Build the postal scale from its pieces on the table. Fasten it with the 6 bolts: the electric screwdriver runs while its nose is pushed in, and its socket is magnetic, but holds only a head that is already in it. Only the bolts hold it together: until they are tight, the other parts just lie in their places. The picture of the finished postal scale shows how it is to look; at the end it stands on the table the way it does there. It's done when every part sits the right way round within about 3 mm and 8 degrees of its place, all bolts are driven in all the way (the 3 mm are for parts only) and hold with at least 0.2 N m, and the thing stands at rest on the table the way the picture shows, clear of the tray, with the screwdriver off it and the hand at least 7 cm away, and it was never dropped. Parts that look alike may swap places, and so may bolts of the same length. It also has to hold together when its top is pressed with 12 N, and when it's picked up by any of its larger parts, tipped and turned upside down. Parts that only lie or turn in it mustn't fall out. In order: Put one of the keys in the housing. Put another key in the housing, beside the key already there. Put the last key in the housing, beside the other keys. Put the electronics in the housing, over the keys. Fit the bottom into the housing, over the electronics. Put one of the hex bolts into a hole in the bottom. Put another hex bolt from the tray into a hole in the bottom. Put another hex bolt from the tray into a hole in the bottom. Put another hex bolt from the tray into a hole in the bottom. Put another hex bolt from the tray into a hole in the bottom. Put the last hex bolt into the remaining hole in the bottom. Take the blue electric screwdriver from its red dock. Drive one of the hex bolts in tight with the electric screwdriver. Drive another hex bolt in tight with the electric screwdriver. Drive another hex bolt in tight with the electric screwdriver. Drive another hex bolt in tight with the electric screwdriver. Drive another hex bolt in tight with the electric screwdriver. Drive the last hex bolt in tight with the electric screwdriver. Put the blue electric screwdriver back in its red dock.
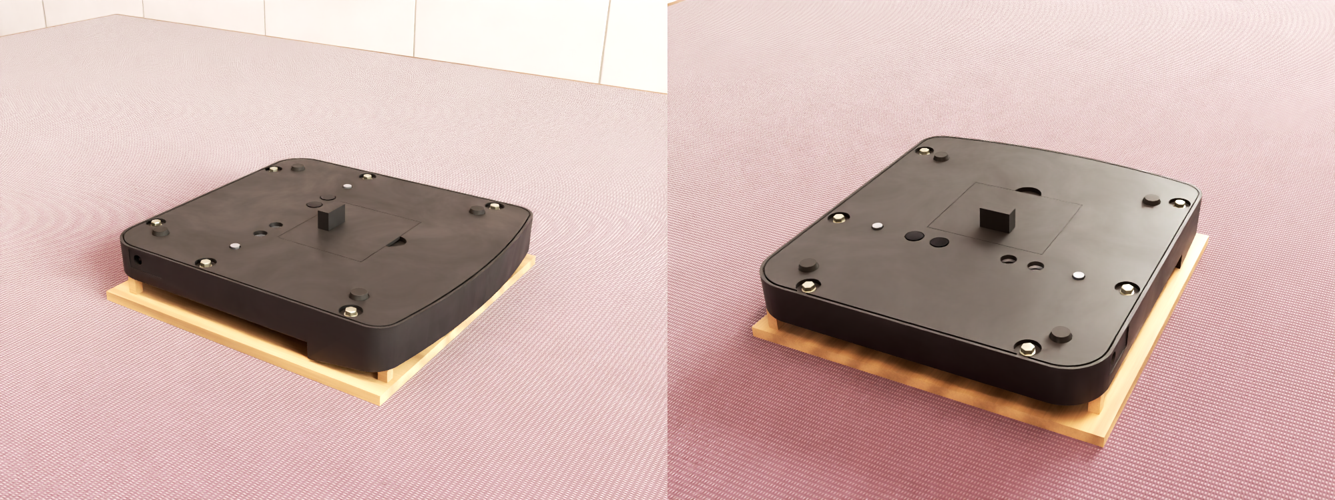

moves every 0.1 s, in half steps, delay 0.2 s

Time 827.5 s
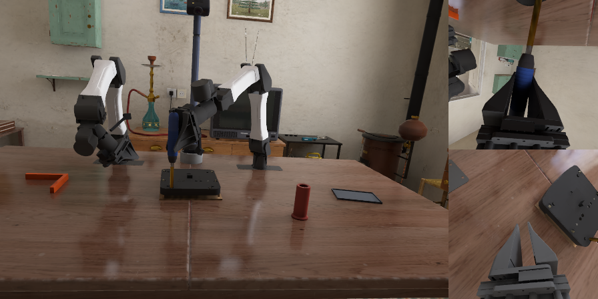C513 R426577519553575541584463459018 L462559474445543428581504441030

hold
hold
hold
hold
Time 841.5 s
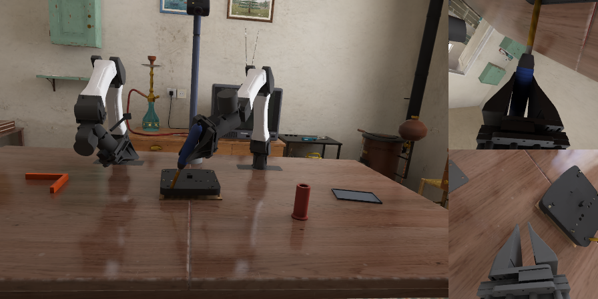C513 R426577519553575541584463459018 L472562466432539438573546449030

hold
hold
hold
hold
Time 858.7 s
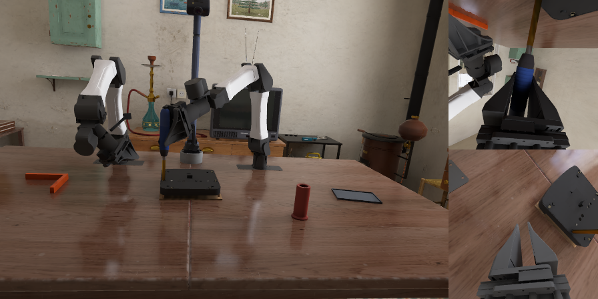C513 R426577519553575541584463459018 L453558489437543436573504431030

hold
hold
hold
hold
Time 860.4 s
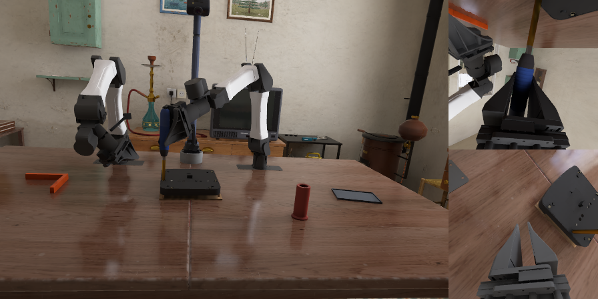C513 R426577520553575541584463459018 L453558489437543436573504431030

hold
hold
hold
hold
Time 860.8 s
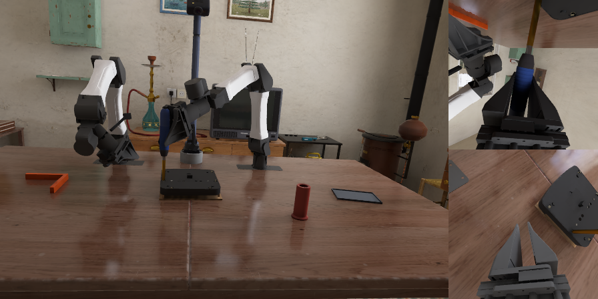C513 R426577520553575541584463459018 L453558489437543436573504431030

hold
hold
hold
hold
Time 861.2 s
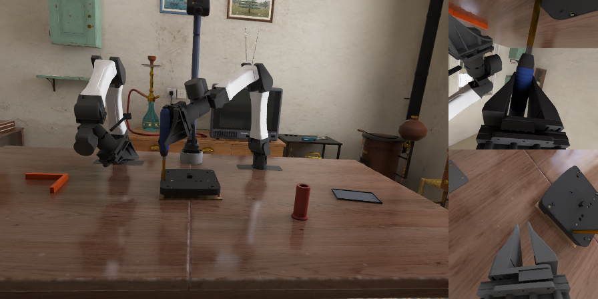C513 R426577520553575541584463459018 L453558489437543436573504431030

hold
hold
hold
hold
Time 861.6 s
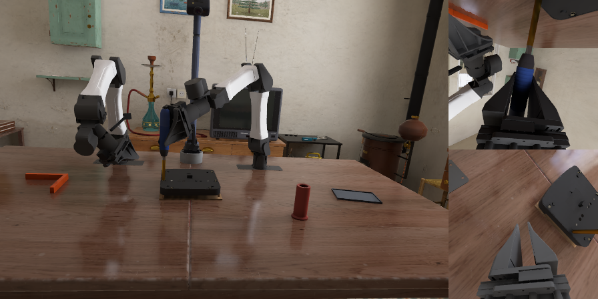C513 R426577520553575541584463459018 L453558489437543436573504431030

hold
hold
L492518508504506500500
L489516510503518499500
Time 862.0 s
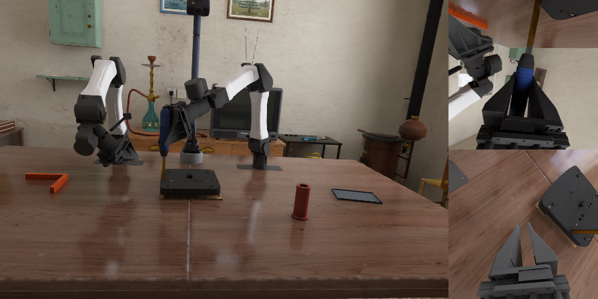C513 R426577520553575541584463459018 L453558489437543436573504431030

L486518516503532499500
L486524527507546499500
L485526535509558500500
L483518538511566500500
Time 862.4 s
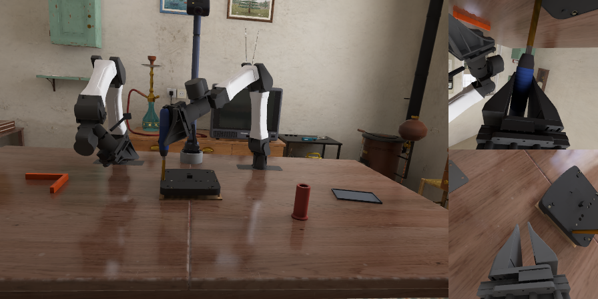C513 R426577520553575541583463459018 L453558489433543440567503426030

L485512539511574500500
L490514543513580499500
L496516544515584500500
L502518545514584502500
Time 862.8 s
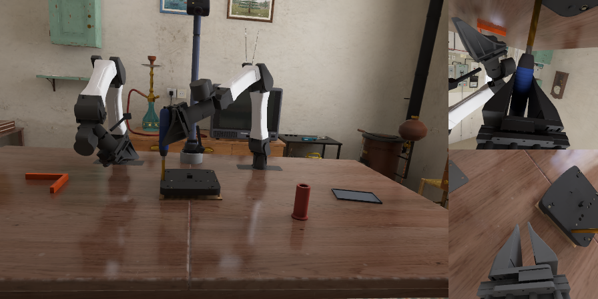C513 R426577520553575541583463459018 L452559491419543460546504411030

L506516542516582503500
L508514536516574503500
L508512532514566502500
L507508525512556503500
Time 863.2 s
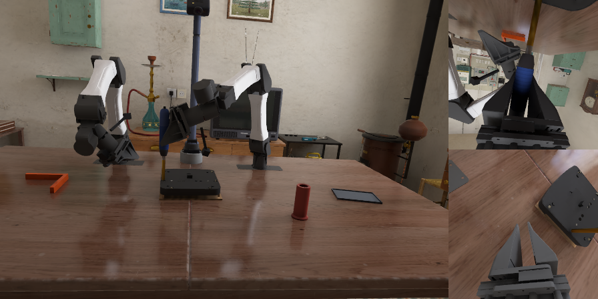C513 R426577520553575541583463459018 L452558492410543489514506401030

L505504513507544503500
L497496488500528504500
L490486469490512507500
L489472471485496509500
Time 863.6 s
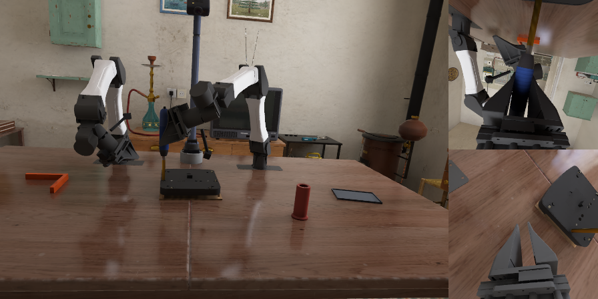C513 R426577520553575541583463459018 L452558492410543510493508401030

L487462475481484509500
L486456472478470510500
L490456463476456509500
L495456456477442507500
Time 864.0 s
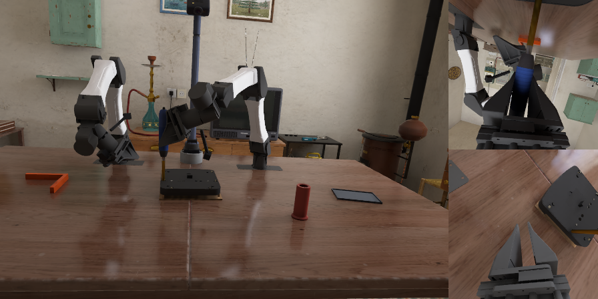C513 R426577519553575541583463459018 L452558491410542508496510401030

L501458452479430508500
L508460453482422507500
L513462456483416508500
L514466463486414507500
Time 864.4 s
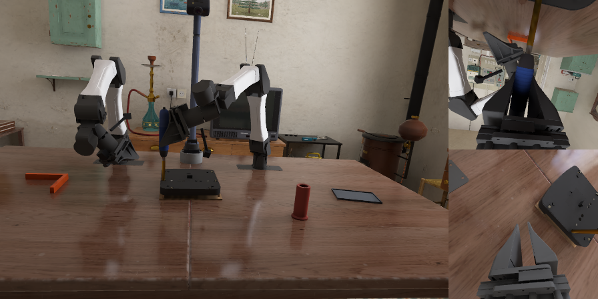C513 R426577520553575541583463459018 L452558491411543486519507402030

L516468468489416506500
L515470476489422506500
L513472481490432507500
L510472487490442507500
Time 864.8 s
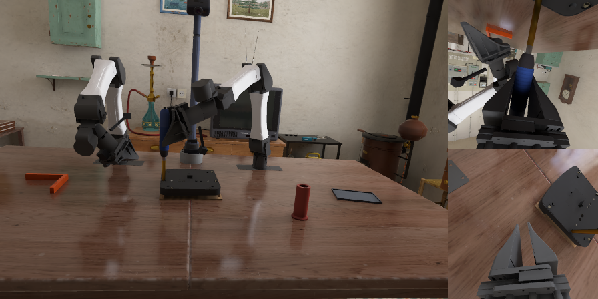C513 R426577520553575541583463459018 L453558490421543457550505414030

L509478491493452506500
L501496494497464503500
L496510498499474502500
L496512500
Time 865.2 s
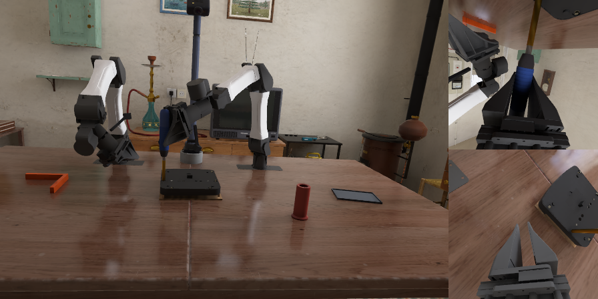C513 R426577520553575541583463459018 L453559490434543439569503427030

L496512500501490503500
hold
hold
hold
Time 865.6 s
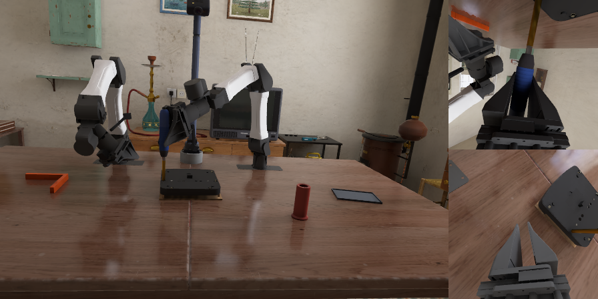C513 R426577520553575541583463459018 L453559489437543436572503431030

hold
hold
hold
hold
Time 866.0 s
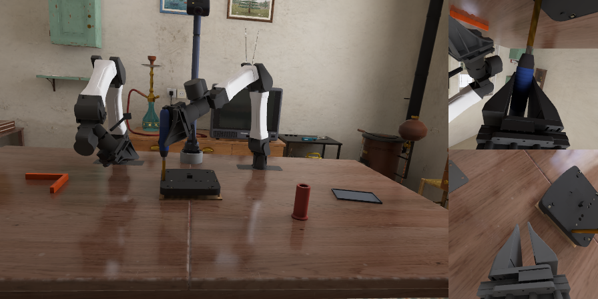C513 R426577520553575541583463459018 L453559489437543436572503431030

hold
hold
hold
hold
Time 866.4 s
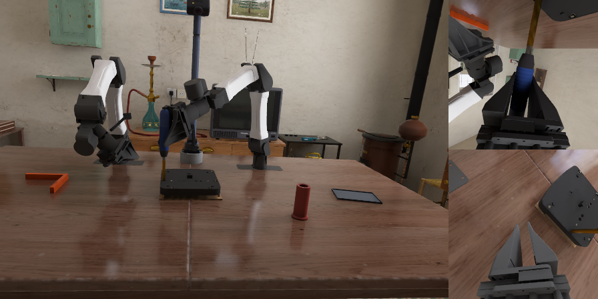C513 R426577520553575541583463459018 L453559489437543436572503431030

hold
hold
hold
hold
hold
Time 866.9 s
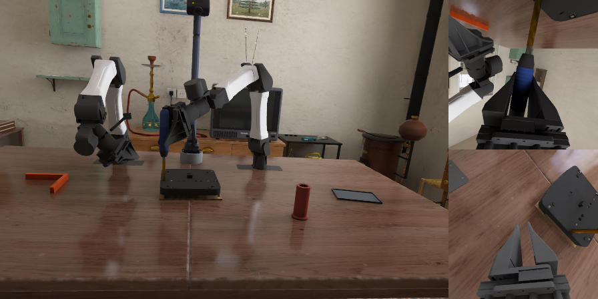C513 R426577520553575541583463459018 L453559489437543436572503431030

hold
hold
hold
hold
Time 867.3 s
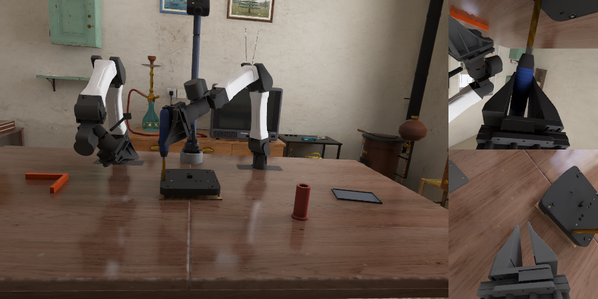C513 R426577520553575541583463459018 L453559489437543436573503431030

hold
hold
hold
hold
hold
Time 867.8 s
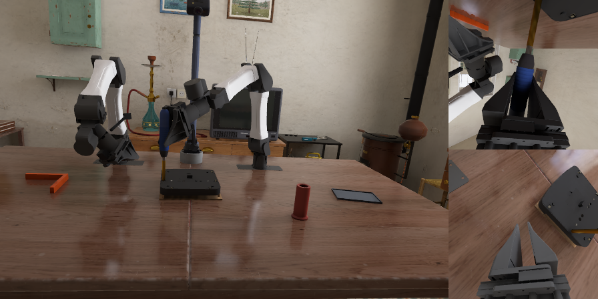C513 R426577520553575541583463459018 L453559489437543436573503431030

hold
hold
hold
hold
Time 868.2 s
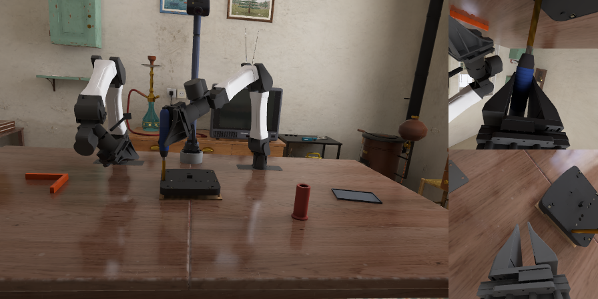C513 R426577520553575541583463459018 L453559489437543436573503431030

hold
hold
hold
hold
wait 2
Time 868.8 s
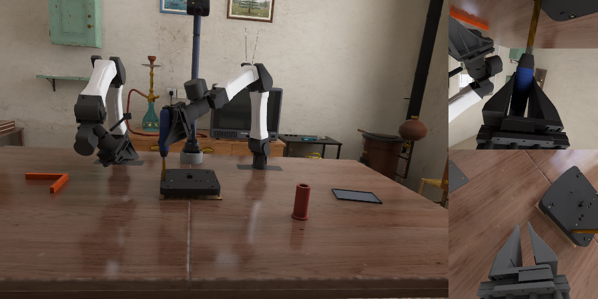C513 R426577520553575541583463459018 L453559489437543436573503431030

hold
hold
hold
hold
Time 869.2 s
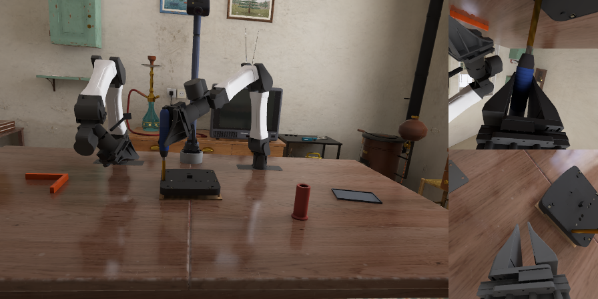C513 R426577520553575541583463459018 L453559489437543436573503431030

hold
hold
hold
hold
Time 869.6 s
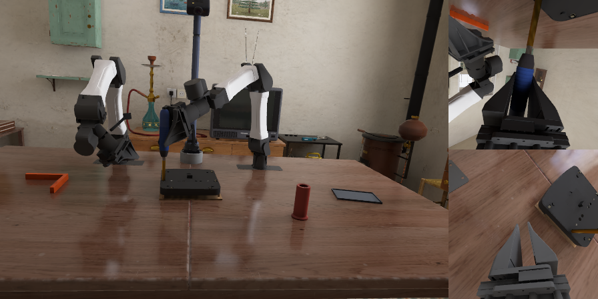C513 R426577520553575541583463459018 L453559489437543435573503431030

hold
hold
hold
hold
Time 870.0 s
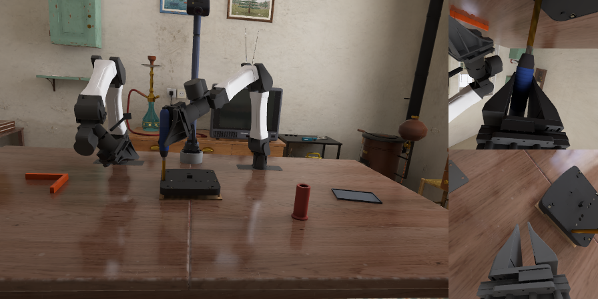C513 R426577520553575541583463459018 L453559489437543435573503431030

hold
hold
hold
hold
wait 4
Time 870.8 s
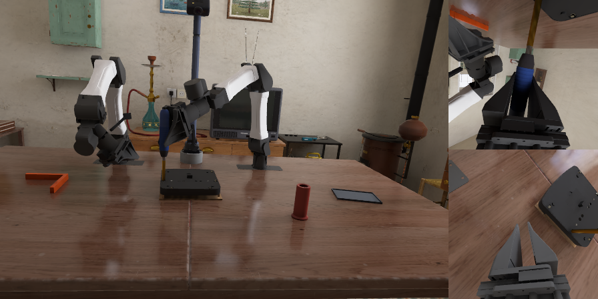C513 R426577520553575541583463459018 L453559489437543435573503431030

hold
hold
hold
hold
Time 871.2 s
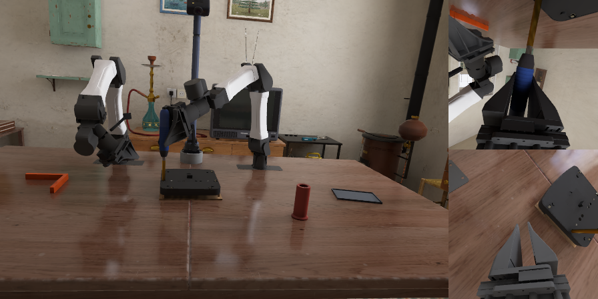C513 R426577520553575541583463459018 L453559489437543435573503431030

hold
hold
hold
hold
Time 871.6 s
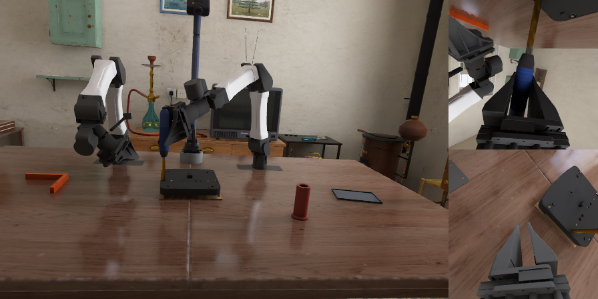C513 R426577520553575541583463459018 L453559489437543435573503431030

hold
hold
hold
hold
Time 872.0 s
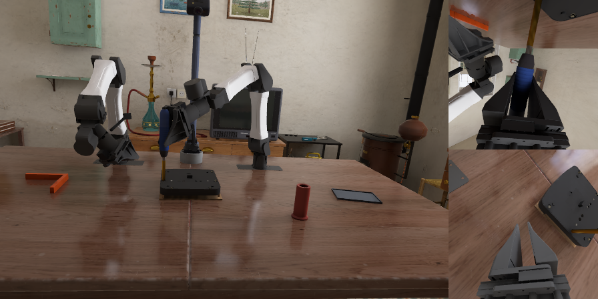C513 R426577520553575541583463459018 L453559489437543435573503431030

hold
hold
hold
hold
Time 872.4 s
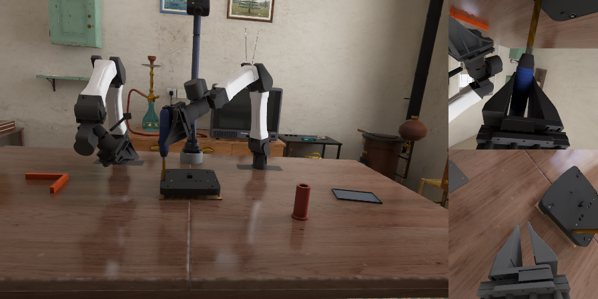C513 R426577520553575541583463459018 L453559489437543435573503431030

hold
hold
hold
hold
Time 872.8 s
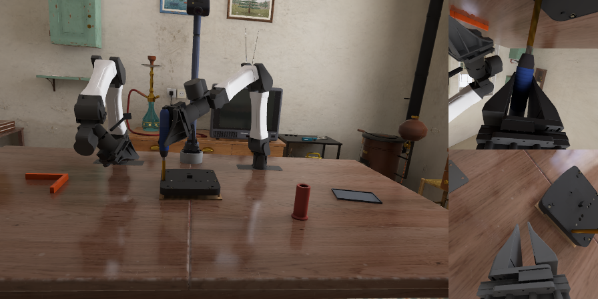C513 R426577520553575541583463459018 L453559489437543435573503431030

L500528504505498498500
L509554509512498492500
L519582517518498484500
L529612528526498476500
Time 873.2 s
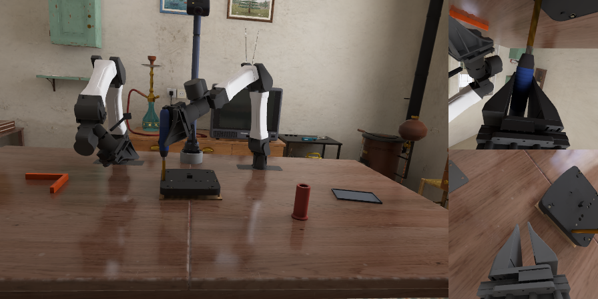C513 R426577520553575541583463459018 L453559489437543435573503431030

L539638541533500469500
L545658551540500463500
L550664555541500461500
L550662555
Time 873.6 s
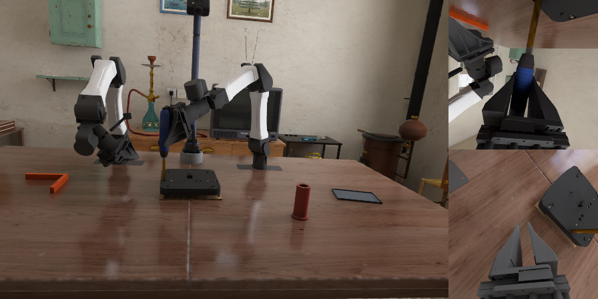C513 R426577520553575541583463459018 L453560489437543435573503431030

L550660555541500461500
hold
hold
hold
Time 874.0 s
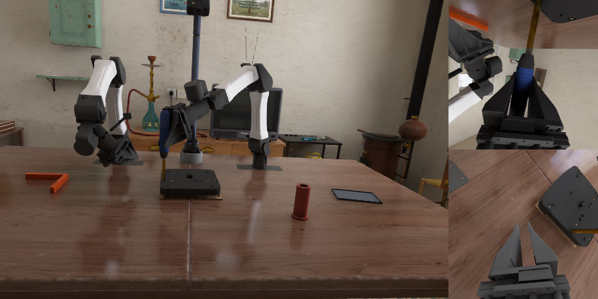C513 R426577520553575541583463459018 L453560489437544435573503431030

hold
hold
hold
hold
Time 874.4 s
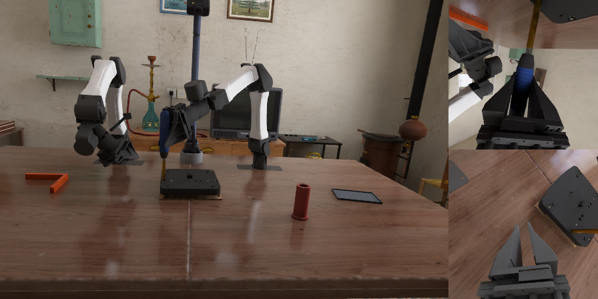C513 R426577520553575541583463459018 L453561489437544435573503431030

hold
hold
hold
hold
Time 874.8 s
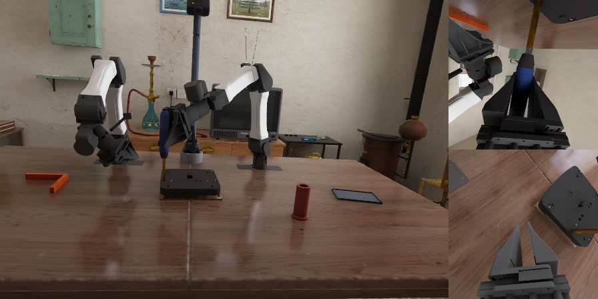C513 R426577520553575541583463459018 L453561489437544435573503431030

hold
hold
hold
hold
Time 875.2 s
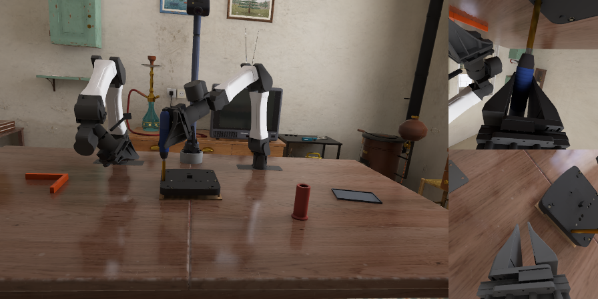C513 R426577520553575541583463459018 L453561489437544435573503431030

hold
hold
hold
hold
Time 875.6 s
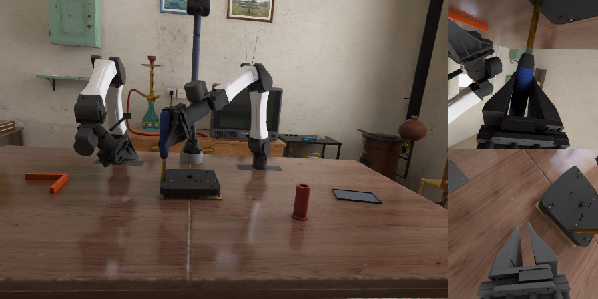C513 R426577520553575541583463459018 L453561489438544435573503431030

hold
hold
hold
hold
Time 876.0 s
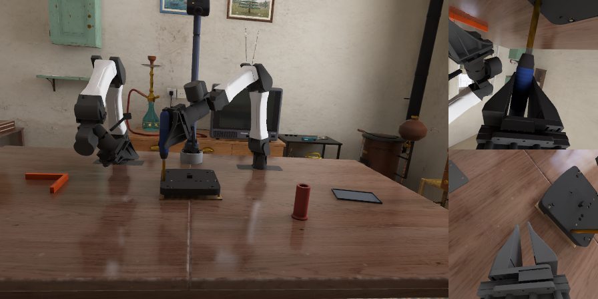C513 R426577520553575541583463459018 L453561489438544435573503431030

L550654555541500461500
hold
hold
hold
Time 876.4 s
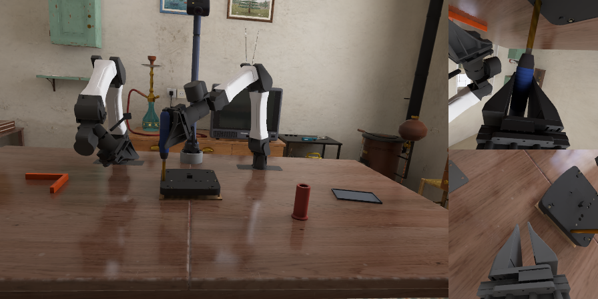C513 R426577520553575541583463459018 L454561489438544435573503432030

hold
hold
hold
hold
hold
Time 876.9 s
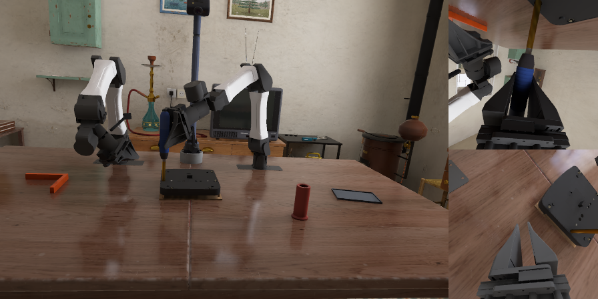C513 R426577520553575541583463459018 L454561489438544435573503432030

hold
hold
hold
hold
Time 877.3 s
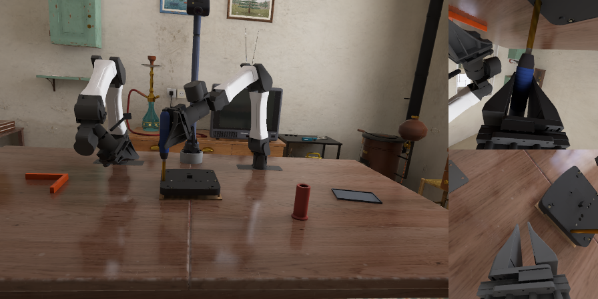C513 R426577520553575541583463459018 L454561489438544435573503432030

hold
hold
L544638548537502466500
L523578523521502483500
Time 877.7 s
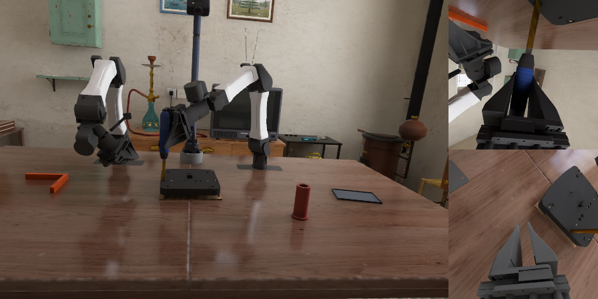C513 R426577520553575541583463459018 L454561489438544435573503432030

L502520501505502498500
L491492491496502505500
L485474489493504510500
L484470486501506522500
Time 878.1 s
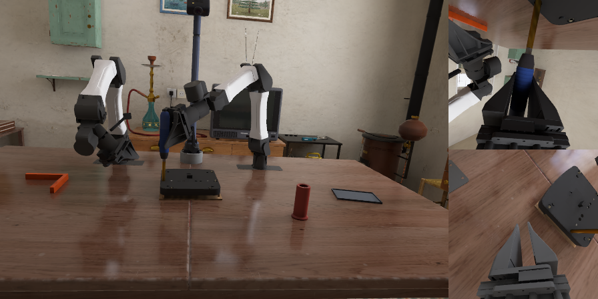C513 R426577520553575541583463459018 L454560489438543435574504432030

L486466483511510533500
L490466478519510541500
L494466473522508545500
L493468475522508545500
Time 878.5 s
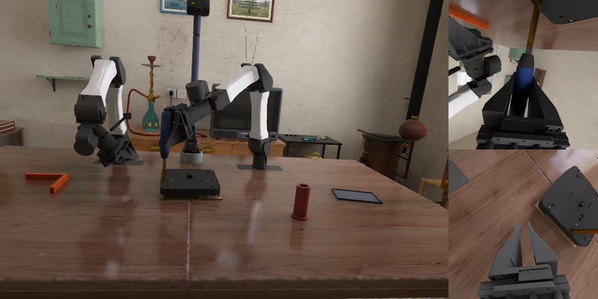C513 R426577520553575541583463459018 L456559487434542438572514432030

L493470475521508542500
L496470474521508542500
L497472472521508542500
L503478469518504539500
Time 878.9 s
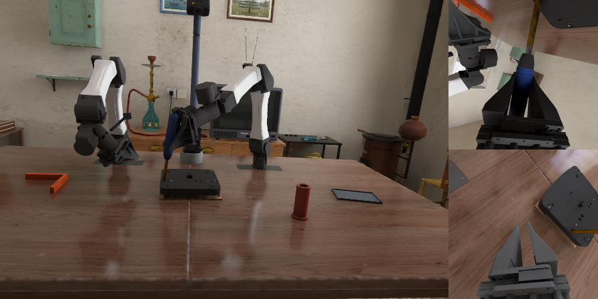C513 R426577520553575541583463459018 L458560484429541442570529435030

L508482466514502532500
L503482473
hold
L492476483496502514500
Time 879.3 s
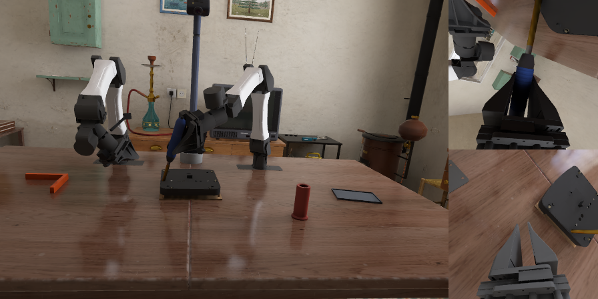C513 R426577520553575541583463459018 L461561480425539446566544439030

hold
hold
hold
hold
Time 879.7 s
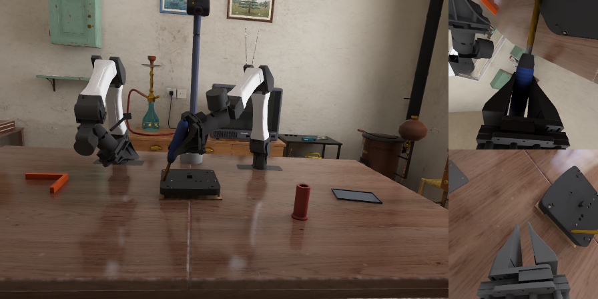C513 R426577520553575541583463459018 L462562480425539447566546440030

hold
hold
hold
hold
